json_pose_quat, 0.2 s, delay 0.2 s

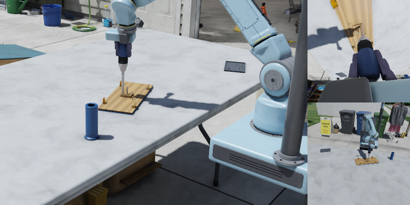R 634 66 181, 7 -17 -98, 93 37 0, 33. Base. Camera -467 1405 680, 55 -75 -37, -80 -60 4
{"arm": {"position": [0.634, 0.066, 0.181], "rotation": [0.077, 0.558, 0.825, -0.050], "gripper": 0.033}, "base": [0.000, 0.000, 0.000]}

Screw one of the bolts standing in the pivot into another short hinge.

{"arm": {"position": [0.634, 0.066, 0.180], "rotation": [0.074, 0.558, 0.825, -0.048], "gripper": 0.000}}
